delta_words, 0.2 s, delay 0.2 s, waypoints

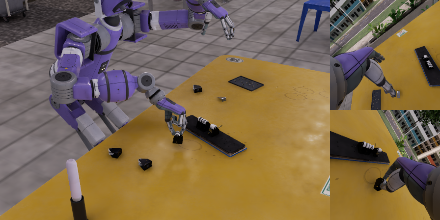R 19 839 1369, 4 96 -28, 99 -9 -14, 5, tips 15 34 124, 16 63 125, 7 45 63, -10 43 56. L 191 564 1668, 0 100 0, -84 0 54, 96, tips 15 12 123, 21 -106 124, 4 -106 125, -13 -107 122. Base. Camera 905, -2 48 88, 100 3 0

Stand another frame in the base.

R right 83 up 37 away 19 tipnear 4 ccw 16 tipleft 4 close 5t501508497i501491497m500500500r500500500 L right 1 B500500500
